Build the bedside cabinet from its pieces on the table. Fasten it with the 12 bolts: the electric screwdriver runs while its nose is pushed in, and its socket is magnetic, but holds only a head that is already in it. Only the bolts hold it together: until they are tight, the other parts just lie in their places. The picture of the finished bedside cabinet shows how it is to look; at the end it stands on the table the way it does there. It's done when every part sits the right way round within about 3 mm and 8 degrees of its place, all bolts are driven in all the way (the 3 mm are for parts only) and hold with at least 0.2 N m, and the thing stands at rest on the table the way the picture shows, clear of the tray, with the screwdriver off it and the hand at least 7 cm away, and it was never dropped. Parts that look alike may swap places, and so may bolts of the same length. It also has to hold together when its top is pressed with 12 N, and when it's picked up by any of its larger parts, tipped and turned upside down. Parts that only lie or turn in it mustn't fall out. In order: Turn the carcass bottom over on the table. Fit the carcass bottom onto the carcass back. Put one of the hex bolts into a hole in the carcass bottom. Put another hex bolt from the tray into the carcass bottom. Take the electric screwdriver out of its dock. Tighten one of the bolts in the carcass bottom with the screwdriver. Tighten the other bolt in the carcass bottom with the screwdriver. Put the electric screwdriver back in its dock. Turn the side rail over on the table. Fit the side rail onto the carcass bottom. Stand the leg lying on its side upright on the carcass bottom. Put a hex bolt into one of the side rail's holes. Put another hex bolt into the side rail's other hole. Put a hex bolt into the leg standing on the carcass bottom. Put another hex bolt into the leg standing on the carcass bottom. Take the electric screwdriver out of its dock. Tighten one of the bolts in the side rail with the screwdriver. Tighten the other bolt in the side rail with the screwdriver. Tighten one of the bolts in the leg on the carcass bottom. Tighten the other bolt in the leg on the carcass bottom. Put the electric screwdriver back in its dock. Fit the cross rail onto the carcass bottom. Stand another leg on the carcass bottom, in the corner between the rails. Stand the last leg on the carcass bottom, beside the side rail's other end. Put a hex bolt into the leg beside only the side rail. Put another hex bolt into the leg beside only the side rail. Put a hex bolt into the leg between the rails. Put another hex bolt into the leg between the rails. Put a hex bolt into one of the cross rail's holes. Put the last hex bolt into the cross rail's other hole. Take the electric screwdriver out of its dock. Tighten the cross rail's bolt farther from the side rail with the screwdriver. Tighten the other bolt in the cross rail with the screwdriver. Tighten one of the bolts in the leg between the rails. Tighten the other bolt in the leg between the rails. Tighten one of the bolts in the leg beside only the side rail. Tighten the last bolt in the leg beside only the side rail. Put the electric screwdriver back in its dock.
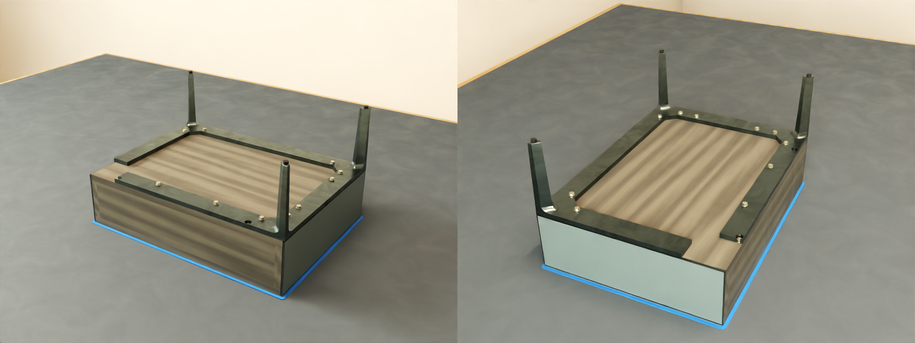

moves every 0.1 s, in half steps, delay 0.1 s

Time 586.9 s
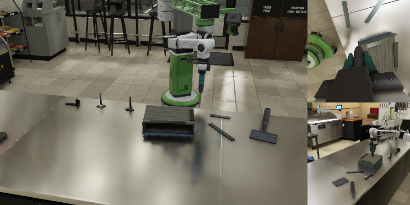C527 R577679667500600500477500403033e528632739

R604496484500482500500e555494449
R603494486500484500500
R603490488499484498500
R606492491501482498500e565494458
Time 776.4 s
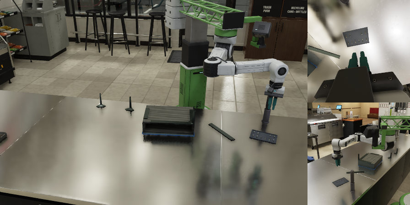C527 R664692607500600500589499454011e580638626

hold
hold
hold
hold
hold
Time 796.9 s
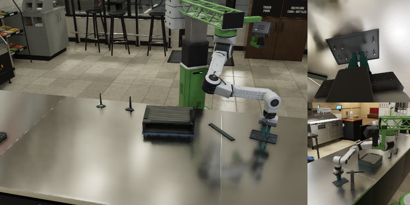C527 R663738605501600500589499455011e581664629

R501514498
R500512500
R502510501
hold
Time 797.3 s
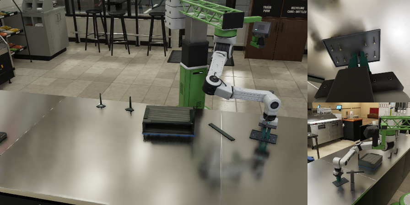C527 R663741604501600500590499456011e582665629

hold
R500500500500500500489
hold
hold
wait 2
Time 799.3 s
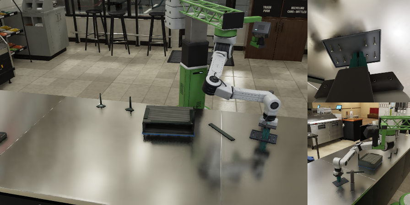C527 R663741604501600500590499456006e582665629

R502492499500524500500
R502498501500540500500
R502498499500552500500
R501500498500560500500e503516505
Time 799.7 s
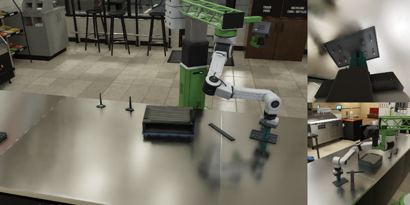C527 R663739604501600500580499440006e582666630

R501502498500562500500
R501500498500562500500
R503500497500562500500
R501500496500564500500
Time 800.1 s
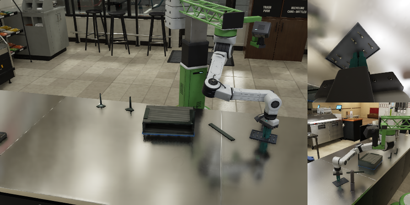C527 R664739604501600500545499411006e582671631

R501500498500564500500e504518507
R499498498500562500500
R501500496500562500500
R501500496500562500500
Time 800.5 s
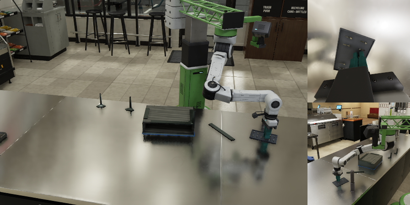C527 R664739603500600499499499400006e583675633

R501498498500562500500
R499498498500564500500e504520507
R497500497500564500500
R497500497500562500500
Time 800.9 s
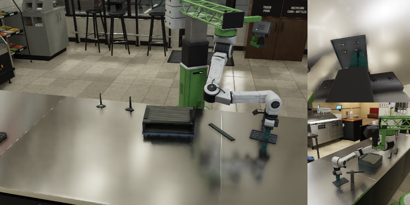C527 R664739602500600500453500412006e584681635

R499500498500562500500
R498500499500562500500e505522512
R496500499500562500500
R496498499500564500500
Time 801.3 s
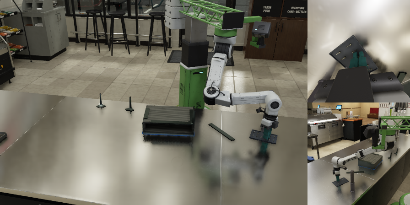C527 R663739602500600500418500443006e585686638

R498498499500564500500
R498500501500562500500e499504502
R496500501500562500500e493490496
R496498501500562500500
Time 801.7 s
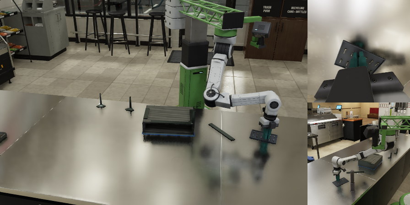C527 R662739601500600500401500488006e586690640

R498498501500560500500e499502502
R498500501500552500500e495490495
R498500499500540500500
R500504500500524500500
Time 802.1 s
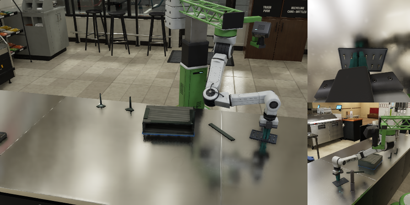C527 R662739602500600500405500531006e585689640

R500508500500512500500
R498510499
R498510499
R500506500
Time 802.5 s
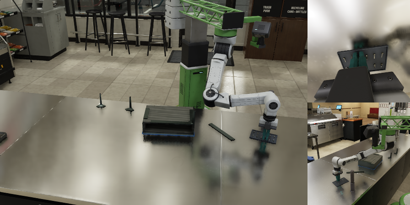C527 R661740601500600500409500542006e586691641

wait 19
R500500500500500500514
R500500500500500500505
hold
hold
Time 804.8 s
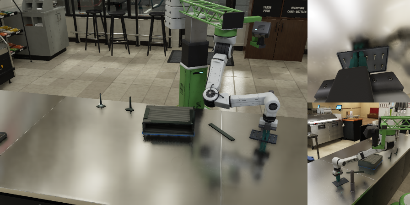C527 R661741601500600500409500542006e586691641

hold
hold
R499498502
R499488502502500499500
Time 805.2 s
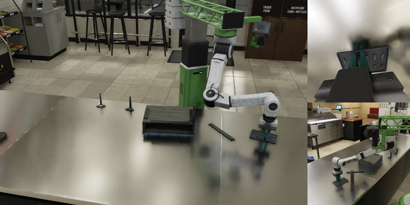C527 R661741601500600500409500542011e586691641

R500478500505500497500
R499478498517502492500
R499484498531506484500e495476486
R499486496543508478500e493464480
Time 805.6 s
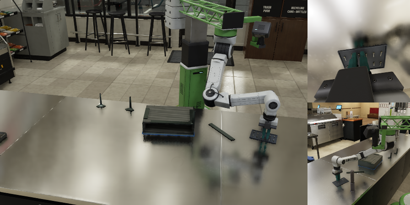C527 R661738601503600506410500543011e586690641

R498484493548508476500
R500484494551508472500
R498484493551508472500
R498482493549506472500e520482480
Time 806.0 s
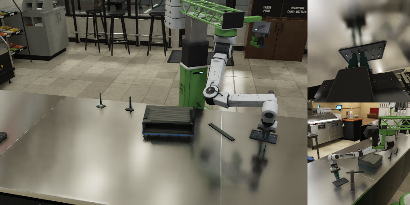C527 R661735600521590538412500548011e587686637

R498482491547508471500e521472475
R497482489543508472500
R498486491538506475500
R499502496525504484500
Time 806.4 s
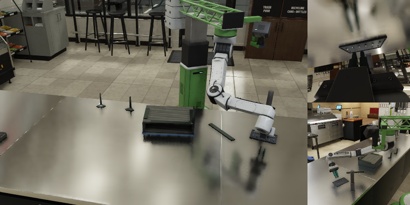C527 R661731598541565565415500553011e592682633

R499518498512502495500
R501520498
R502516501500500500500
hold
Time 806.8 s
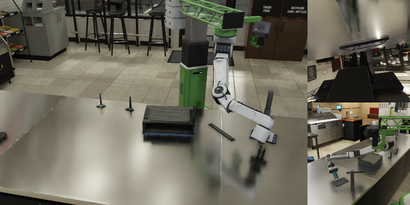C527 R661733597546553571416500555011e599682632

hold
R498500499
hold
R500500500
hold
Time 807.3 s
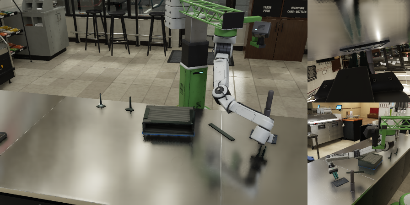C527 R661735597546553571416500555011e599683632

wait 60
R499500502
R505504514
R509508527
R507510527
R503512519
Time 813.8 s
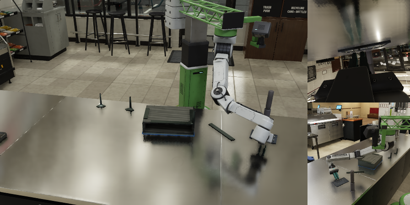C527 R662736600546553571416500555011e597685634

R503514511
R503512505
R501506502
hold
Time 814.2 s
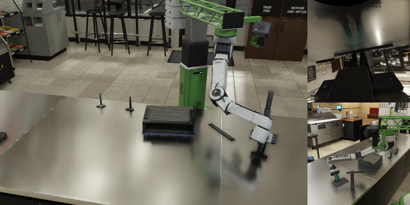C527 R662738603546553571416500555011e596688636

hold
R500502500500498500489
hold
R500502500500500500500
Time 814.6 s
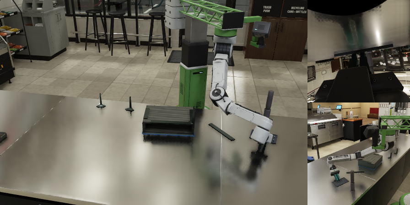C527 R662738603546553571416500554011e596688636

hold
hold
hold
hold
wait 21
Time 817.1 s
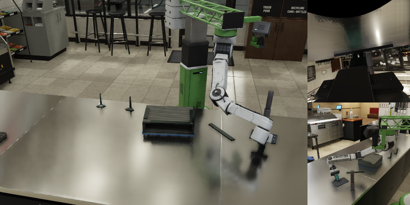C527 R662738603546553571416500554006e596687635

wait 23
R500498500
R500484500e488492497
R494464498498502501500
R473448501495508505500e434474505
R448442507492516508500
